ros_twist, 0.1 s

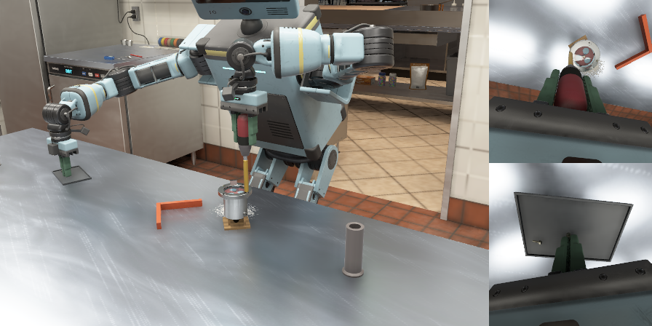R 533 -498 15, 0 0 -100, 1 100 0, 3. L 480 245 248, -1 0 -100, 2 -100 0, 36. Base. Camera 1440 1010 630, -73 -59 -34, -62 79 -3

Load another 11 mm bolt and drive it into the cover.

right_twist: {linear: {x: 0.000, y: 0.000, z: 0.000}, angular: {x: 0.00, y: 0.00, z: 0.00}}
right_gripper: {position: 0.000}
left_twist: {linear: {x: -0.001, y: 0.001, z: -0.021}, angular: {x: 0.00, y: 0.00, z: 0.00}}
left_gripper: {position: 0.026}
cmd_vel: {linear: {x: 0.000, y: 0.000}, angular: {z: 0.00}}
